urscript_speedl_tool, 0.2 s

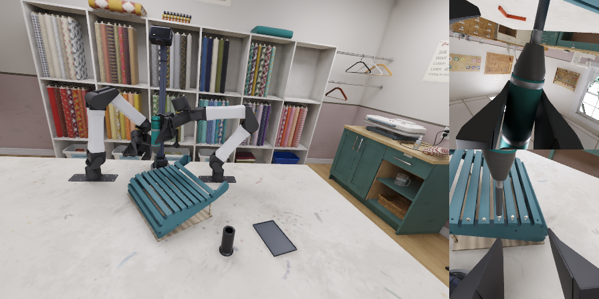R -334 413 859, 38 41 -83, -75 -38 -53, 62. L -268 319 815, -62 24 -74, 77 1 -64, 37. Camera 556, 4 37 93, 99 -11 0

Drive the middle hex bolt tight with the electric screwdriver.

speedl(in_tool([0.000, 0.000, 0.000, 0.00, 0.00, 0.00]), a=5) # right
rq_move(45) # right
speedl(in_tool([0.016, -0.006, 0.009, -0.02, 0.04, 0.06]), a=5) # left
rq_move(162) # left
